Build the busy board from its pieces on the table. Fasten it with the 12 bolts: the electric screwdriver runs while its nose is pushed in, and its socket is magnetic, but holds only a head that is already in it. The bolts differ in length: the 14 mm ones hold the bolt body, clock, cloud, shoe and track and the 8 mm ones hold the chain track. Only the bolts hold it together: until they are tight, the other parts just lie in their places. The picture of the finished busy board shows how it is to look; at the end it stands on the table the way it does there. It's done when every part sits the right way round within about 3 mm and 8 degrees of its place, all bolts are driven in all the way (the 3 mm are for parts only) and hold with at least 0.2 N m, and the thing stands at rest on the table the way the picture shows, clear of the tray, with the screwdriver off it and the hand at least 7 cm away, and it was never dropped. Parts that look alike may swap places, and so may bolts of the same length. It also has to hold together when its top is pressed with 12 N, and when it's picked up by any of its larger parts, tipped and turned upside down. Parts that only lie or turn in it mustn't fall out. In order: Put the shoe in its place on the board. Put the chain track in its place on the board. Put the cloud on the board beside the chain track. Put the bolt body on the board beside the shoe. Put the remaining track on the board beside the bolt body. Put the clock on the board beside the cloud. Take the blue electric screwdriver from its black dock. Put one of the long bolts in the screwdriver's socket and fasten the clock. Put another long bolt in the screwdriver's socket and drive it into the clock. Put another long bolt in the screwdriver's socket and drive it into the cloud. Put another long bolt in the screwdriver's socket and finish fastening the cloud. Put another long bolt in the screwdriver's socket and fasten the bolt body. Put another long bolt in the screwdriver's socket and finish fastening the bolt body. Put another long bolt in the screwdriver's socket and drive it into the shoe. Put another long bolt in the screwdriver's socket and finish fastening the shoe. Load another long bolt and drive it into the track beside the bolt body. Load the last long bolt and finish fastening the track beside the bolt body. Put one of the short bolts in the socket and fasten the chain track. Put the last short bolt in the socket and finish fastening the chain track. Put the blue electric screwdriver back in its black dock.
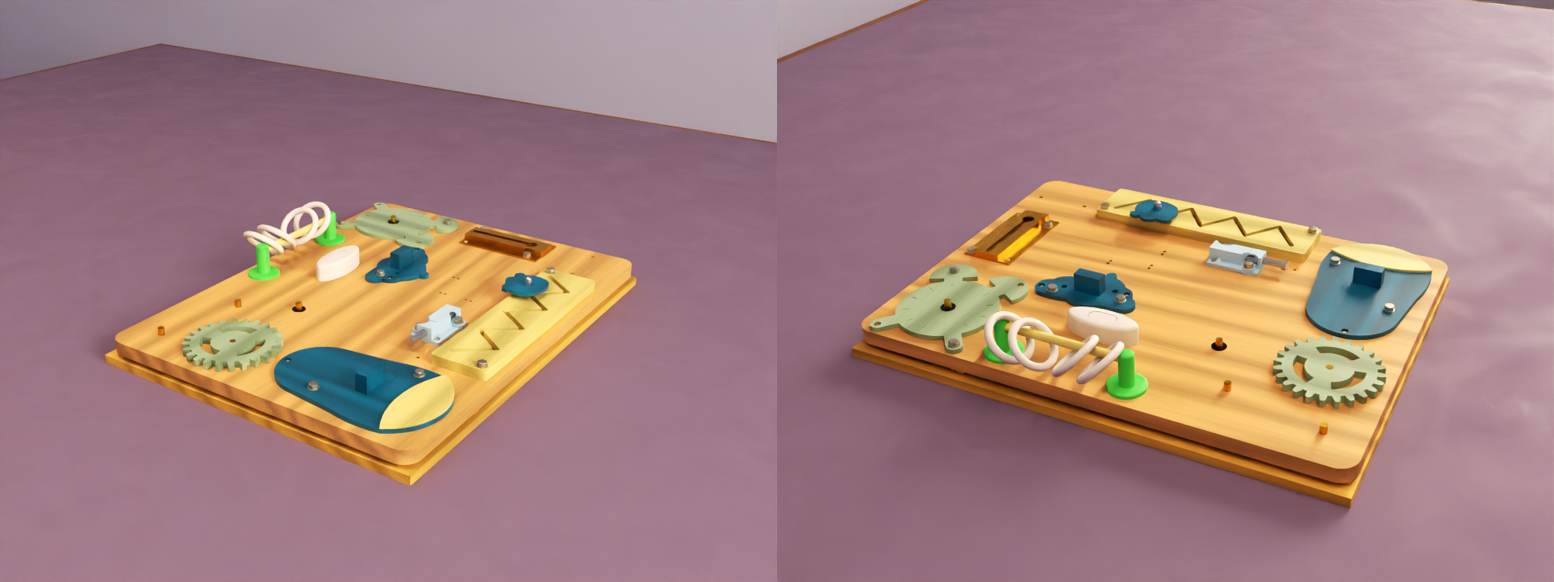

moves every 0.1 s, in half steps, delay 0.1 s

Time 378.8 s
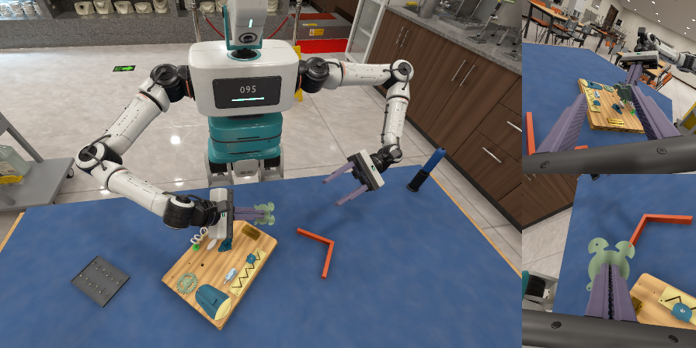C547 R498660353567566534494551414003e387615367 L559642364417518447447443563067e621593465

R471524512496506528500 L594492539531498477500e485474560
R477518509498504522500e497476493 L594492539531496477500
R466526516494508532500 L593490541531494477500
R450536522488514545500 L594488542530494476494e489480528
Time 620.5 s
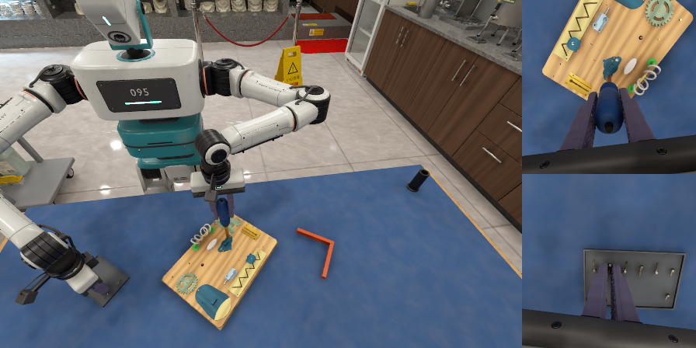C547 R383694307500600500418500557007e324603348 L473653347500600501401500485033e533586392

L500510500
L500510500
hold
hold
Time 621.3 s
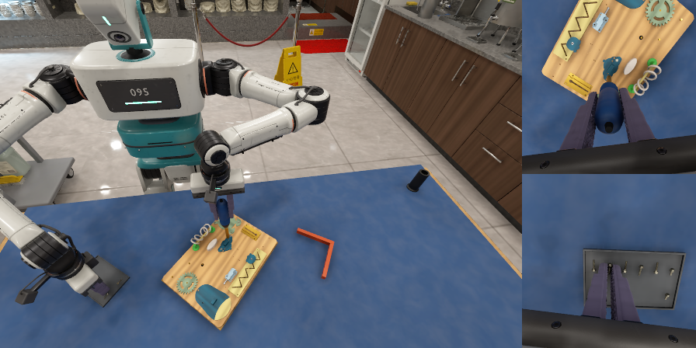C547 R383695307500600500418500557007e325603348 L473654347500600501401500485033e533587392

L500508500
hold
hold
hold
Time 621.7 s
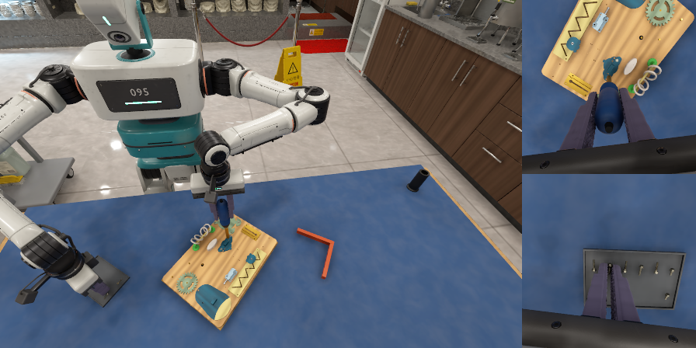C547 R383695307500600500418500557007e325603348 L473654347500600501401501485033e532587392

hold
hold
hold
L500508500
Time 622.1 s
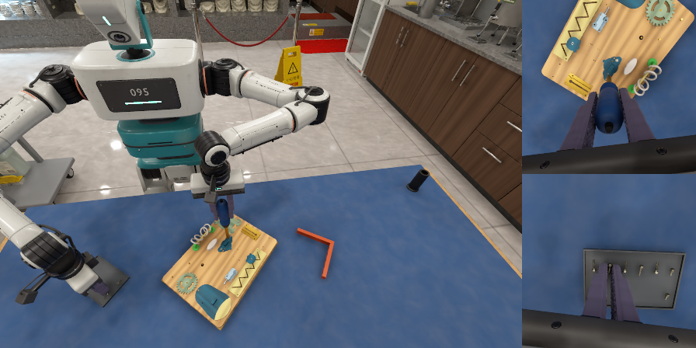C547 R383695307500600500418500557007e325603348 L473654347500600501401500485033e532587392

hold
hold
hold
hold
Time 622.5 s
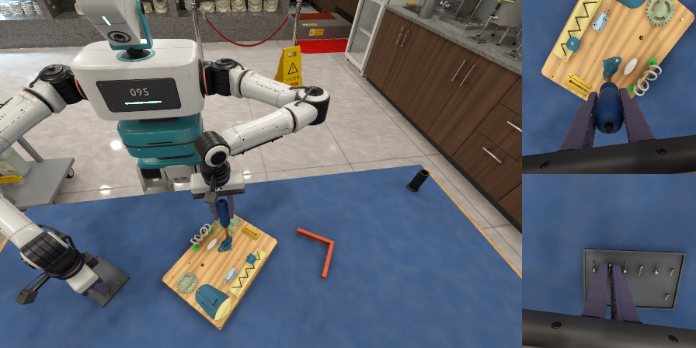C547 R383694307500600500418500557007e324603348 L473654347500600501401501485033e532587392

L500508500
hold
hold
hold
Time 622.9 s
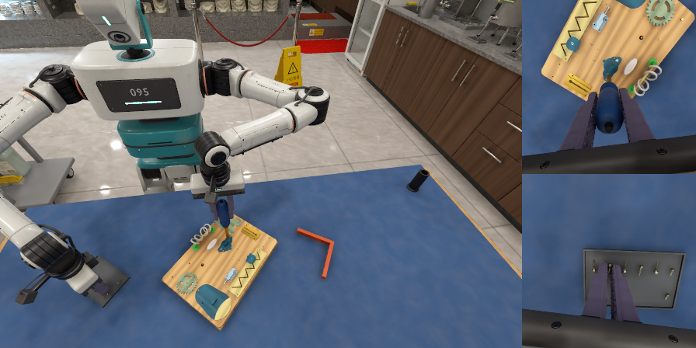C547 R383694307500600500418500557007e324603348 L473655347500600501401501485033e532587392

hold
hold
L500508500
hold
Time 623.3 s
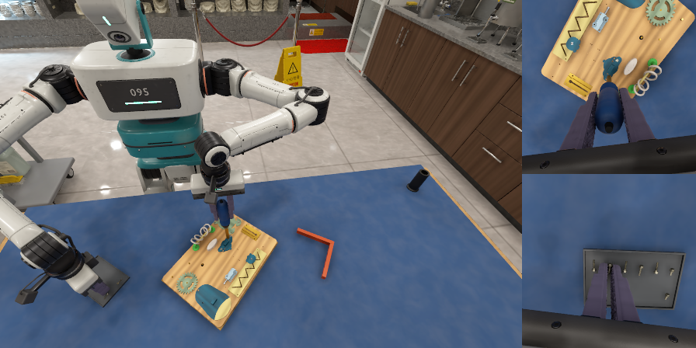C547 R383694307500600500418500557007e324603348 L473655347500600501401501485033e532587392

hold
hold
hold
L502508501
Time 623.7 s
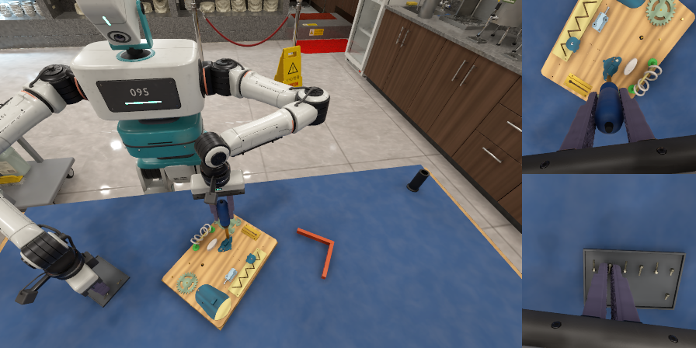C547 R383694307500600500418500557007e324603348 L473655347500600501401500485033e532587392

hold
hold
hold
hold
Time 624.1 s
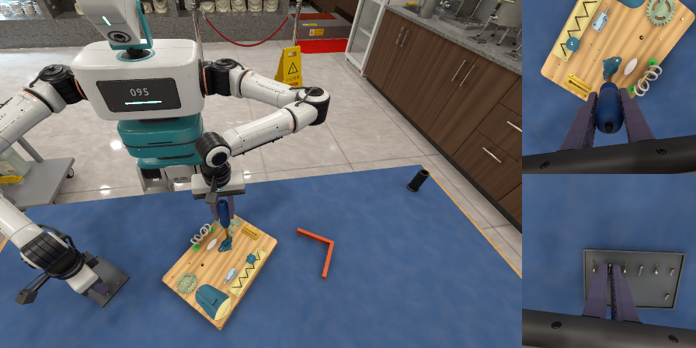C547 R383694307500600500418500557007e324603348 L473655347500600501401500484033e533587393

L500506500500502500500
hold
hold
hold
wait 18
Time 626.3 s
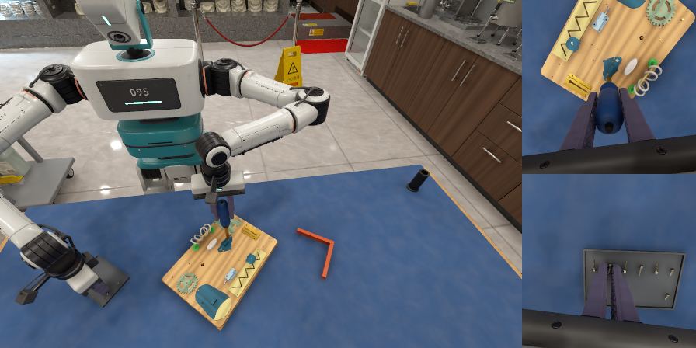C547 R383694307500600500418500557007e324603348 L473655347500600501401500484033e533587392

hold
hold
hold
hold
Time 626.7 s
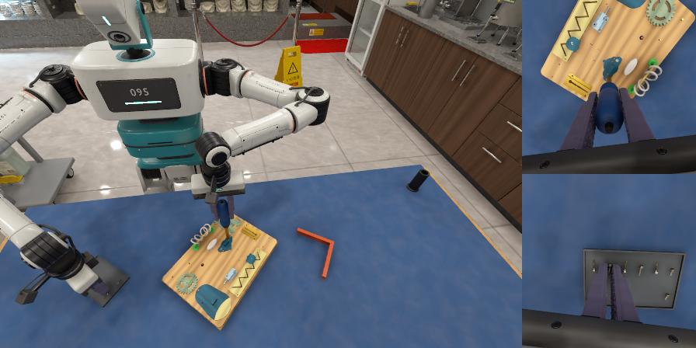C547 R383694307500600500418500557007e324603348 L473655347500600501401500485033e533587392

hold
hold
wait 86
R500500500500500500504 L500504500500496500500
L500498500500488500500
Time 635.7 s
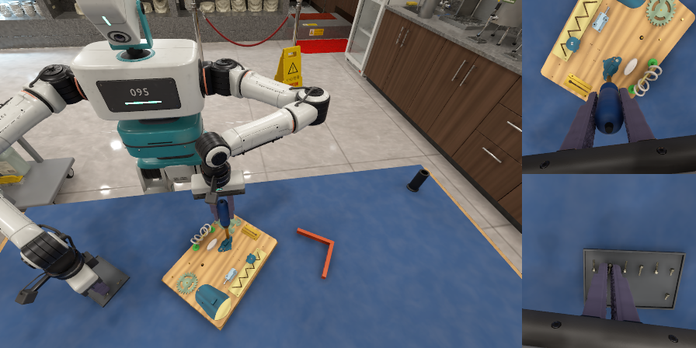C547 R383694307500600500418500557007e324603348 L473655347500600501401500484032e533587392

L500494500500488500500
L500492500
R502500501 L500482500
R504500505500496500500 L499468502499504502500
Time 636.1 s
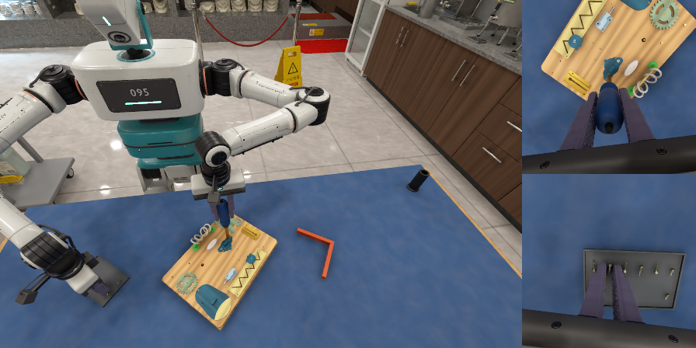C547 R383695307500600500418500557011e324603348 L473654347500600501402500478032e533587392

R503500507500494500500 L499466502500508500500
L500466500500508500500
L499474497500506500500
L500488500
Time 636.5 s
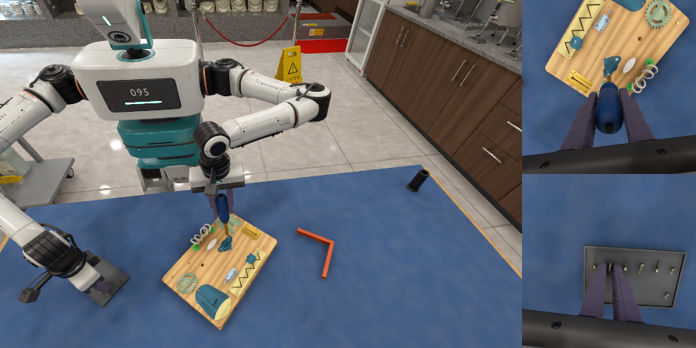C547 R383694308500600500416500555011e324603348 L473647347500600501401500483032e533584393

hold
hold
R500500500500500500497
R500500500500500500504
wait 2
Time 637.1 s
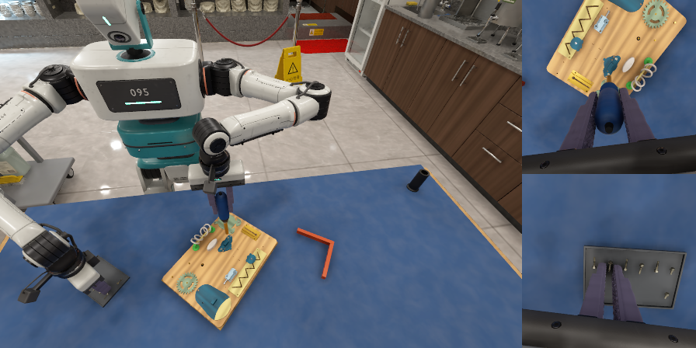C547 R383694308500600500416500555011e324603348 L473646347500600501401500484032e533584393

hold
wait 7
R498500499
R498500496
R498500496
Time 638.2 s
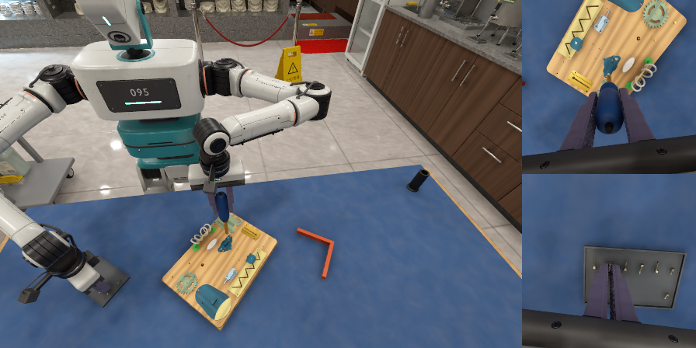C547 R383694308500600500417500555005e324603348 L473646347500600501401500484032e533584393

R498500496
hold
hold
R500500500500500500495
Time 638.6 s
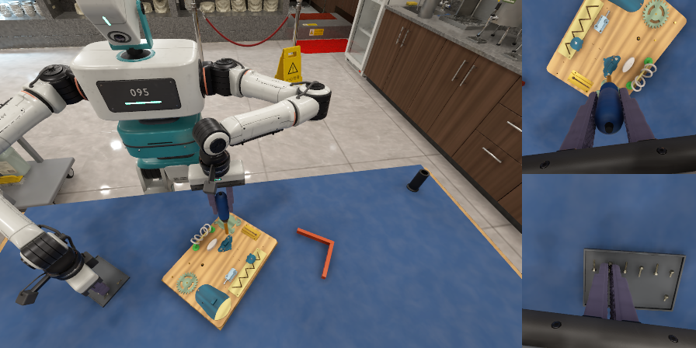C547 R383694307500600500416500555005e324603348 L473646347500600501401500484032e533584393

hold
hold
hold
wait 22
R500496500 L500494500
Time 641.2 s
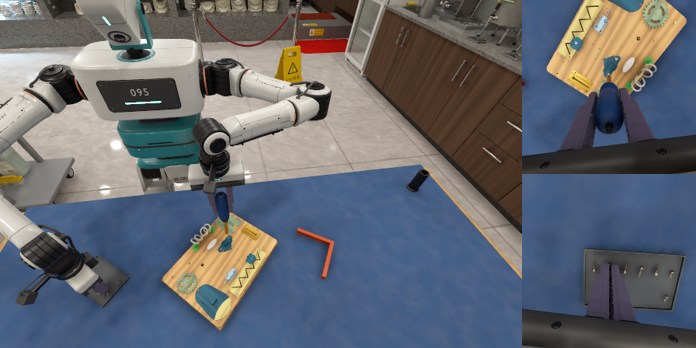C547 R383694307500600500416500555002e324603348 L473646347500600501401500484032e533584393

R498488499 L500486500
R505480503498494496500 L492476502
R516474513498482489500 L475468505
R529476526495468478500 L455464511
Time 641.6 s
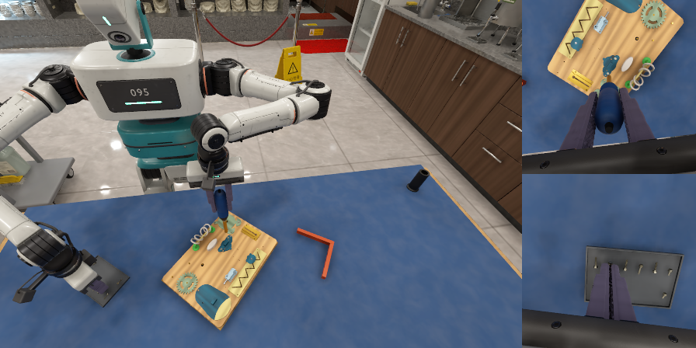C547 R384691308504600499413504550002e322601349 L471642348500600501401500484032e531582391

R543484537494452465500 L431466515
R554490545491440459500 L414468519
R560490548487438458500 L410472521
R558488547484442459500 L410472521
